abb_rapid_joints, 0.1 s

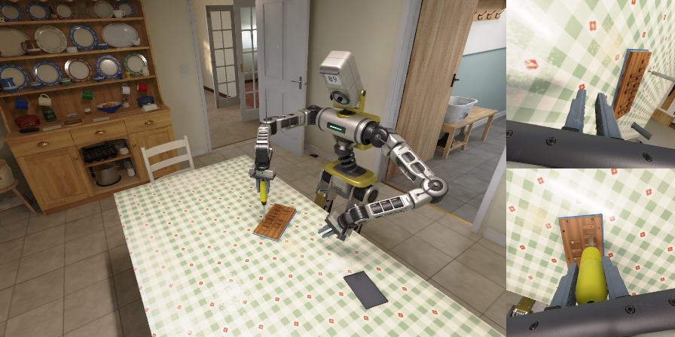R joints 88 9 -89 62 -92 89 15, 538 -27 235, 1 1 -100, 61 -79 0, 32. L joints 17 67 -45 106 -87 41 38, 397 232 86, 27 -60 -75, 30 -69 66, 15. Torso joints 461. Base. Camera 1137 885 936, -46 -76 -47, -84 54 -5
T_ROB_R: MoveAbsJ [88.1,8.7,-88.8,61.6,-92.1,89.0,15.5], vmax, fine, tool0;
T_ROB_R: g_MoveTo 32.2;
T_ROB_L: MoveAbsJ [17.4,67.1,-45.0,106.3,-87.1,41.0,37.7], vmax, fine, tool0;
T_ROB_L: g_MoveTo 15.0;
Set_torso [460.7];
Set_base [0.0,0.0,0.0];

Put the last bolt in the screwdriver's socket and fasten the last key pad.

T_ROB_R: MoveAbsJ [88.2,8.6,-88.8,61.9,-92.2,89.0,15.8], vmax, fine, tool0;
T_ROB_R: g_MoveTo 0.0;
T_ROB_L: MoveAbsJ [17.6,70.1,-44.5,103.8,-85.0,42.7,55.3], vmax, fine, tool0;
